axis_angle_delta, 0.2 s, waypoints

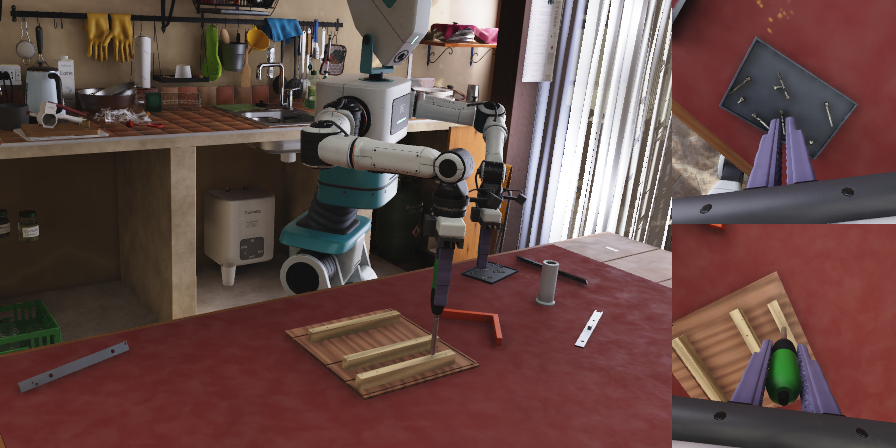R 395 -629 165, -1 -2 -100, 30 -95 2, 30. L 411 -2 26, 0 0 -100, 29 -96 0, 6. Base. Camera 589 -1949 702, -29 91 -29, 95 31 5

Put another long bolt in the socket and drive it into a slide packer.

right position: -0.1 -0.1 -0.4; rotation: 0.84 -0.28 -0.46 0.3; gripper: 0.0
left position: 0.0 0.0 0.1; rotation: 0.91 0.36 0.18 0.1; gripper: 0.8
base: -0.1 0.0 0.0
